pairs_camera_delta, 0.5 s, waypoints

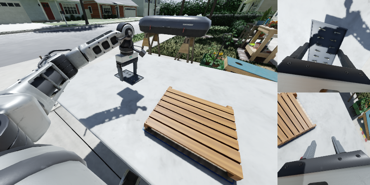R 462 -29 159, 11 21 97, 72 -69 7, 52. L -57 -99 535, 0 76 65, -65 49 -58, 96. Base. Head 28 40. Camera 382, 0 -76 -65

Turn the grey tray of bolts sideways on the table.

R: position x=-24 y=-26 z=+30 rotation rx=-0.1 ry=-4.2 rz=-3.3 | L: position x=-52 y=+2 z=-8 rotation rx=-0.1 ry=-3.8 rz=-3.7 grip=-10 | base forward=+41 left=-3 turn_left=-6.1 | head pan=-0.1 tilt=+0.0
